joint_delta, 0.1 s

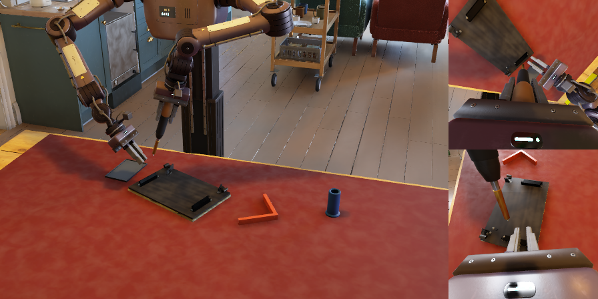R joints 59 37 -104 83 -24 11 -137, 451 -26 121, 4 68 -73, 100 -6 0, 13. L joints 84 41 -100 109 -60 -1 -1, 426 60 279, 0 -33 -94, 38 -87 30, 34. Torso joints 898. Base. Camera 1922 746 1007, -85 -27 -46, -30 95 -1

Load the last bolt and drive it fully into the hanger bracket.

R457451502469533437521489 L505393459512442426501466 B500500500
